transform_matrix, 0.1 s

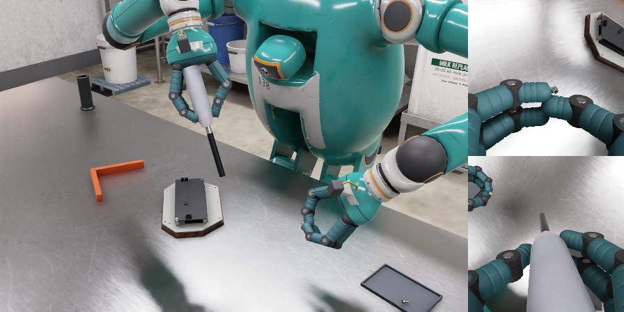R 461 64 269, 15 41 -90, 70 -69 -20, 18, tips 0 -17 143, 12 20 145, -12 16 145. L 427 271 92, 31 -65 -69, -52 -73 44, 0, tips 0 5 128, 12 -4 130, -12 -4 130. Base. Camera 1029 642 608, -66 -59 -47, -66 75 -1
right matrix: 0.702 0.696 0.151 0.461 0.595 -0.690 0.413 0.064 0.392 -0.200 -0.898 0.269; gripper: 0.018; thumb: 0.000 -0.017 0.143; index: 0.012 0.020 0.145; middle: -0.012 0.016 0.145
left matrix: 0.794 -0.521 0.314 0.427 -0.222 -0.729 -0.647 0.271 0.566 0.444 -0.694 0.092; gripper: 0.000; thumb: 0.000 0.005 0.128; index: 0.012 -0.004 0.130; middle: -0.012 -0.004 0.130
base: 0.000 0.000 0.000

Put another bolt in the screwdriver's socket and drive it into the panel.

right matrix: 0.701 0.697 0.151 0.461 0.597 -0.689 0.412 0.064 0.391 -0.199 -0.899 0.270; gripper: 0.004; thumb: 0.000 0.009 0.129; index: 0.012 -0.007 0.134; middle: -0.012 -0.003 0.137
left matrix: 0.712 -0.586 0.387 0.450 -0.120 -0.644 -0.756 0.226 0.692 0.491 -0.529 0.097; thumb: 0.000 0.004 0.127; index: 0.012 -0.003 0.128; middle: -0.012 -0.002 0.129
